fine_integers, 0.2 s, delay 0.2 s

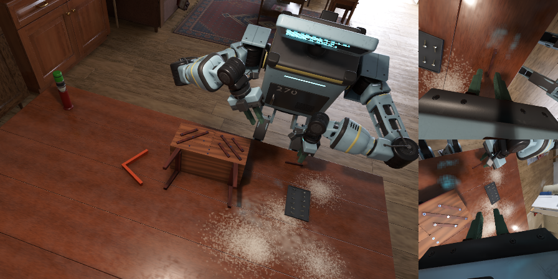R 469 -141 324, 0 59 -81, 14 80 58, 24. L 326 86 62, 0 -2 -100, -99 -17 0, 26. Base. Camera 1270 -135 1019, -67 -14 -73, -30 95 9
46895,-14063,32399,-2092,-29447,-9517,2425,32597,8579,6201,23921,-20146,270,2572,0,0,0

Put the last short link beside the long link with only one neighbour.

46901,-8036,35120,-200,-29063,-11713,2425,32312,8510,4206,23679,-20714,84,2572,-1,6,0
